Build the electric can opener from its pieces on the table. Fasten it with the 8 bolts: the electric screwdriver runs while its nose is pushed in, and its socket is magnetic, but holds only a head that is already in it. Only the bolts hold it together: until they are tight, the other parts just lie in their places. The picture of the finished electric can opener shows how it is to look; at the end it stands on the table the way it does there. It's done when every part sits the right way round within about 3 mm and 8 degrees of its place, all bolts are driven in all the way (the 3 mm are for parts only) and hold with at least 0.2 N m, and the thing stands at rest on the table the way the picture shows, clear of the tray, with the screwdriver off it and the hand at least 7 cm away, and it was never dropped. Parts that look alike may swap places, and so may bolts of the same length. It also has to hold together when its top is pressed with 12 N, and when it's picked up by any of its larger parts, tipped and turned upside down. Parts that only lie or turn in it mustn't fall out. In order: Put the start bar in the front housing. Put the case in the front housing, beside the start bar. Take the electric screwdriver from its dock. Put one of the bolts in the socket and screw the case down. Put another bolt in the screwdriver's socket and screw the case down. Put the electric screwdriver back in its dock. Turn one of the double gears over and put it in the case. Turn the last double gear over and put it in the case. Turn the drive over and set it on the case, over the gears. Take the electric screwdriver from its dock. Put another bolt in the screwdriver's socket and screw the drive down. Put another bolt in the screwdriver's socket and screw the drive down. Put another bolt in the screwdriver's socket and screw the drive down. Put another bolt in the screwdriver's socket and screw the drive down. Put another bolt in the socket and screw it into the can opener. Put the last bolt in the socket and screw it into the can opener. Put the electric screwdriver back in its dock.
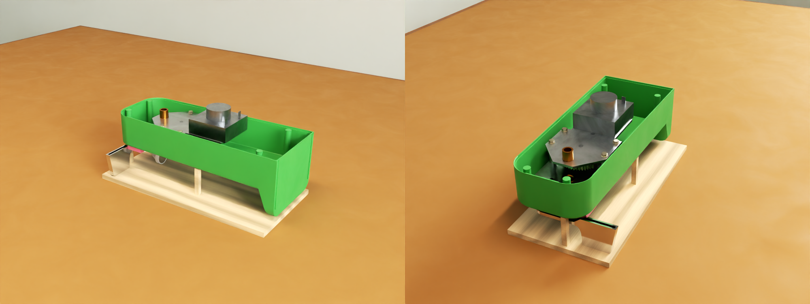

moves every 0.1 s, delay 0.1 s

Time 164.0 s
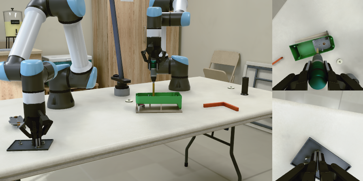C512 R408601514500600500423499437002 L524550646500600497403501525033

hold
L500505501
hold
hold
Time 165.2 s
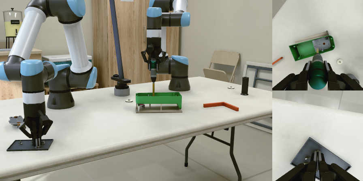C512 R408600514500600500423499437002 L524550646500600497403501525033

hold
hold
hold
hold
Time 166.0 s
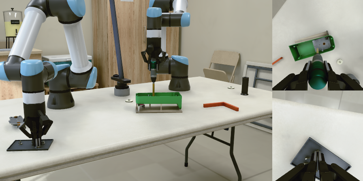C512 R408600514500600500423499437002 L524550646500600497403501525033

hold
hold
hold
hold
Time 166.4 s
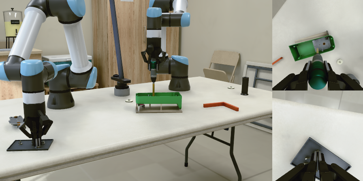C512 R408600514500600500423499437002 L524550646500600497403501525033

hold
hold
hold
L500502501
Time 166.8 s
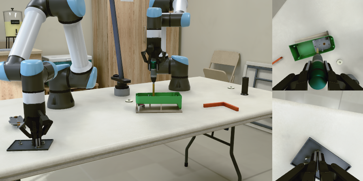C512 R408600514500600500423499437002 L524550646500600497403501525033

L500498501
L500497500
L500499500
hold
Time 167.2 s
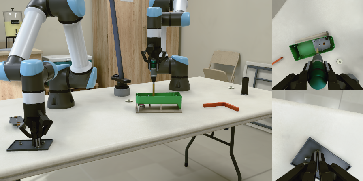C512 R408601514500600500423499437002 L524550646500600497403501525033

hold
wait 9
R500496500
R500487500 L500498500
R503479506502496497500 L500497500
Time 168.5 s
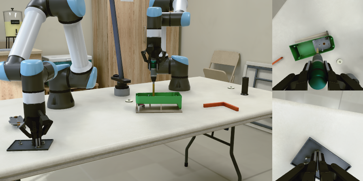C512 R408599514500600500423500437002 L524550646500600497403501525033

R511479519507489492500 L500496500
R519483531511482487500 L500495500
R524489539513477482500 L500494500
R527493544513475477500 L499495500
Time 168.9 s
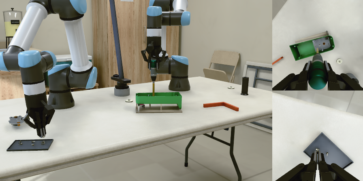C512 R414591524512599512438517423002 L524548646500600498403500525033

R528496546511476474500 L499497500
R528495547509477471500
R528494546507480470500
R528493546504483468500
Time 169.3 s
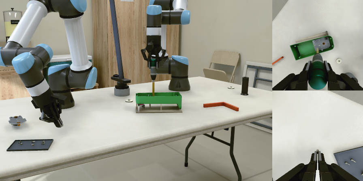C512 R425589544540585534481544412002 L524547646500600498403500525033

R529493546501486467500
R530492547499489466500
R529491548497493468500
R529491548494496468500
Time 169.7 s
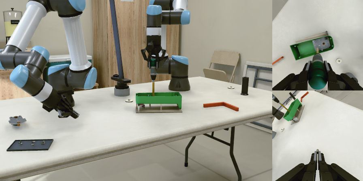C512 R438586565567559545520544412002 L524547646500600498403500525033

R529493546492499469500
R529494545490503470500
R529493545489506471500
R528492543489508475500
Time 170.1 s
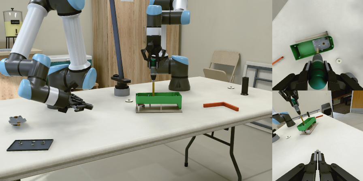C512 R451583585587530539534519408002 L524547646500600498403500525033

R529493535491508482500
R529495526493506489500
R526497516
R518499508499501498500
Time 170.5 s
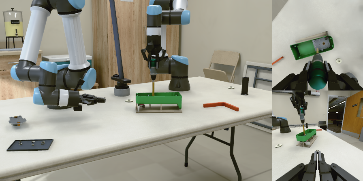C512 R463580599596512527527500404002 L524547646500600498403500525033

R509500504
hold
hold
hold
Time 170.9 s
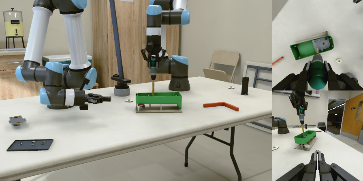C512 R467580600596511527527499404002 L524547646500600498403500525033

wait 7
L500496500
L500486501
L499474501
L495463497
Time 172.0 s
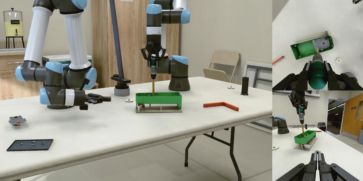C512 R467580600596511527527499404002 L524544646500600497403500525033

L487461489
L476473478
L466487469
L459495466
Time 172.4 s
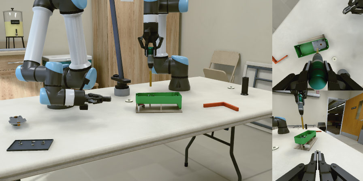C512 R467580600596511527527499404002 L516530639500600498403501525033

L458497466
L460496466
L460496465
L460496464
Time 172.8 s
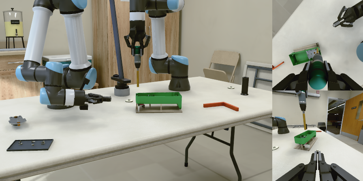C512 R467580600596511527527499404002 L499528624500600498403501525033

L461496465
L461496467
L461497469
L462499470
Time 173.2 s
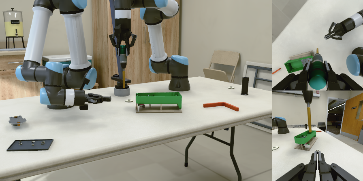C512 R467580600596511527527499404002 L481527609500600498403501525033

L469503474
L482511484
L492514493
L498508498
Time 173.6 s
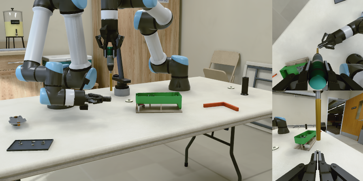C512 R467580600596511527527499404002 L470530600500600498403501525033

L500502500
hold
hold
hold
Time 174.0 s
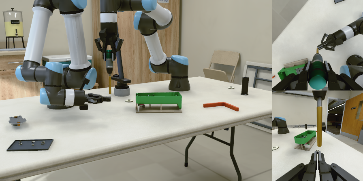C512 R467580600596511527527499404002 L470531600500600497403500525033

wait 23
L500499501
L500500502
L500501502
L500501502
L500500502
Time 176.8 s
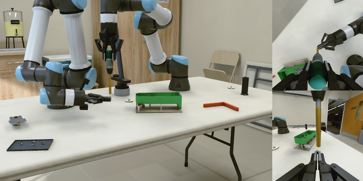C512 R467580600596511527527499404002 L470532600500600498403500525033

R500499500 L500500502
hold
hold
hold
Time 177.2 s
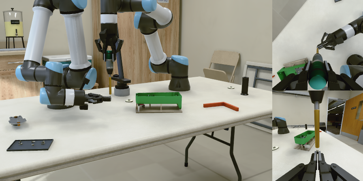C512 R467580600596511527527499404002 L470532601500600497403500525033

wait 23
R500500500499499502500
R500501500499497503500 L500500500
hold
R500500500500499501500 L500500500
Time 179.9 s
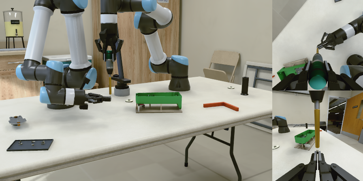C512 R467580600595514529529499404002 L470532601500600497403500525033

hold
hold
hold
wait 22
L500501500
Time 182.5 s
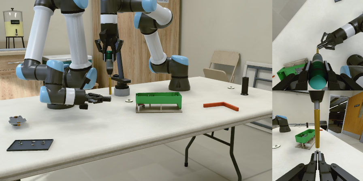C512 R467580600595514529530499404002 L470532601500600497403500525033

L500502500
L500503500
L500503500
L500503500
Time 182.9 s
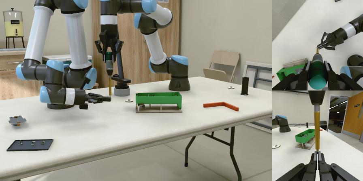C512 R467580600595514529530499404002 L470534601500600498403500525033

L500501500
L500501500
L500503500
L500505500
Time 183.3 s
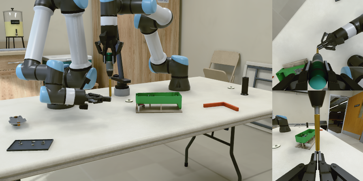C512 R467580600595514529530499405002 L470535601500600497403500525033

L500507500
R500499501 L500505500
L500501500
L500499500
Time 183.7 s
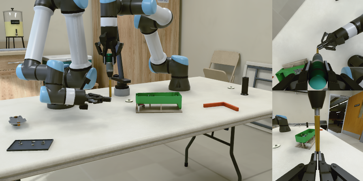C512 R467580600595515529529499404002 L470535601500600498403500525033

hold
L500500500
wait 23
R500500500500500500514
R500500500500500500504
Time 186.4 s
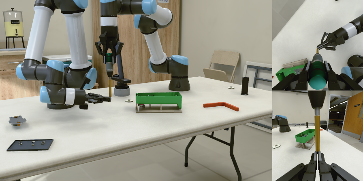C512 R467580600595515529530499404017 L470535601500600498403500525033

L500500500
hold
L500498500
L500496500
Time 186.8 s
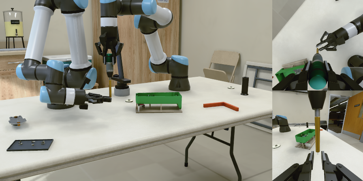C512 R467580600595514529530499404010 L470536601500600497403500525033

L500494500
L500493500
L500492500
L500492500
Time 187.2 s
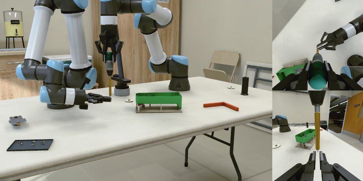C512 R467580600595514529530499404010 L470533601500600497403500525033

L500492500
L500494500
hold
hold
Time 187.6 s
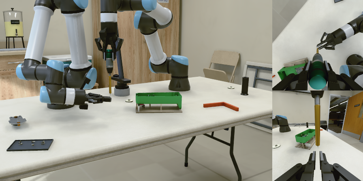C512 R467580600595514529530499404010 L470531601500600497403500525033

hold
hold
hold
hold
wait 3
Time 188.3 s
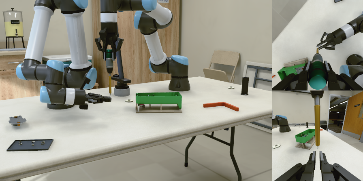C512 R467580600595514529530499404010 L470531601500600497403500525033

hold
hold
hold
hold
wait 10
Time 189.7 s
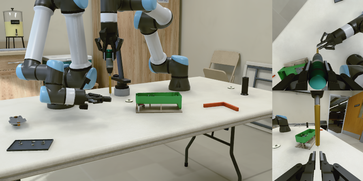C512 R467580600595514529530499404010 L470531601500600497403500525033

hold
hold
hold
hold
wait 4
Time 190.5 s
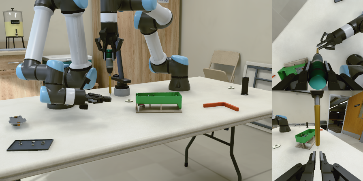C512 R467580600595514529530499404010 L470531601500600497403500525033

hold
R494499498 L507500504
R486498496 L517501510
R479497494 L529500518
R474496493 L539500524
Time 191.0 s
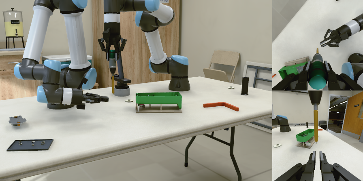C512 R461580599595514529529499404010 L477532605500600498403500525033

R475496493 L546500528
R481497494 L547502529
R489498496 L548502530
L548502530
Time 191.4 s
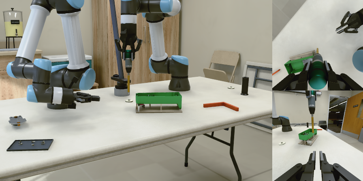C512 R453578596595514529529499404010 L497533618499600497403500525033

L546501530
L545500530
L542501529
L539503526
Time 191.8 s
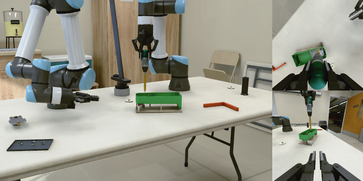C512 R453578596595514529530499404010 L517534631499600497403500525033

L527509518
L513515508
L503513502
L500505499
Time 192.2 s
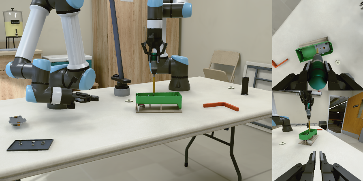C512 R453578596595514529530499404010 L524540637500600498403500525033

hold
L500499500
hold
hold
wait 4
